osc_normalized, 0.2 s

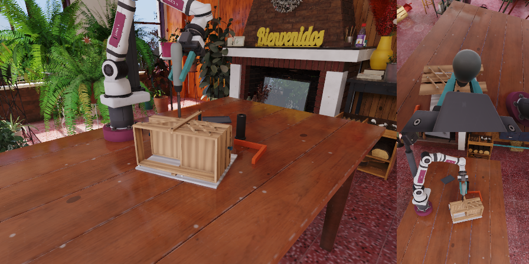R 379 17 293, 16 -62 -77, -97 -26 0, 29. Camera 954 -446 395, -67 65 -36, 69 72 -1

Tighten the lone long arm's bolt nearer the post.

[0.000, 0.000, -0.005, 0.000, 0.000, 0.000, 0.99]
